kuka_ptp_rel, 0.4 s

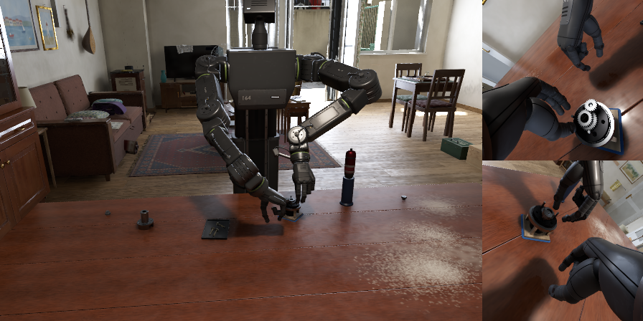R joints 62 3 -65 26 96 -71 -91, 590 -27 46, 0 0 -100, -17 99 0, 15, tips 12 20 104, 13 59 105, 5 37 62, -8 34 55, -18 33 50. L joints 85 26 -122 105 32 -62 106, 508 71 72, 0 0 -100, -100 0 0, 19, tips 12 -24 105, 20 -55 105, 6 -55 105, -8 -34 55, -17 -33 50. Torso joints 748. Base. Camera 1563 -198 582, -94 7 -33, 8 100 -1

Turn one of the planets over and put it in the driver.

R: PTP_REL {A1 0.02, A2 -0.04, A3 0.01, A4 -0.09, A5 0.01, A6 -0.01, A7 -0.04}
L: PTP_REL {A1 1.68, A2 1.69, A3 0.82, A4 4.94, A5 0.73, A6 -3.04, A7 0.34}
L: GRIP(18.7)
